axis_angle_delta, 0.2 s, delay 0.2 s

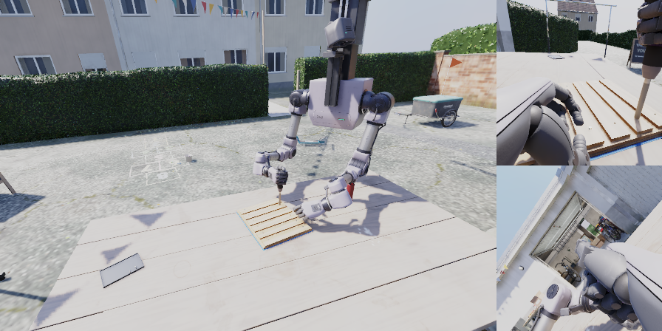R 400 -42 216, -46 88 5, 88 46 9, 0, tips 54 100 78, 21 35 63, 5 32 58, -11 29 54, -26 35 66. L 462 32 45, -14 -65 -75, -89 42 -19, 3, tips 15 -33 108, 22 -60 109, 5 -43 74, -11 -41 66, -27 -37 59. Base. Camera 1316 475 734, -68 -61 -41, -65 76 -5

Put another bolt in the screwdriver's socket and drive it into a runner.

right position: -0.1 -0.1 -0.4; rotation: 0.81 0.59 -0.02 0.4; thumb: 0.1 0.0 0.0; index: 0.0 0.2 -0.2; middle: 0.0 0.4 -0.2; ring: 0.0 0.2 -0.2; little: 0.0 0.1 -0.2
left position: 0.0 0.0 0.0; gripper: 0.3; thumb: 0.0 -0.1 0.0; index: -0.1 0.0 0.0; middle: 0.0 0.0 0.0; ring: 0.0 0.0 0.0; little: 0.0 0.0 0.0
base: 0.0 0.0 0.0
